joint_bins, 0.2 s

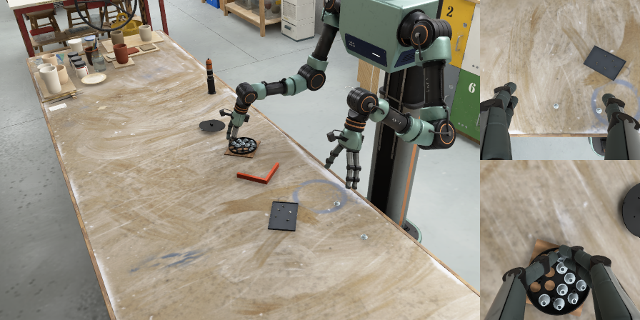R joints 15 3 82 -10 -81 114, 564 -307 58, 27 -21 -94, -41 -91 9, 4, tips 0 -12 145, 12 6 146, -12 13 147. L joints 12 30 120 25 -108 92, 503 359 257, 36 10 -93, -14 -98 -16, 126, tips 0 75 145, 12 -74 147, -12 -74 147. Torso joints 781. Base. Camera 1250 1246 1108, -35 -75 -57, -89 46 -6

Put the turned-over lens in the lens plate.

129 128 125 128 130 128 5 128 128 128 128 128 128 128 128 128 128 128 128 128 128 128 255 128 128 128 128 128 128 128 128 128 128 128 128 128
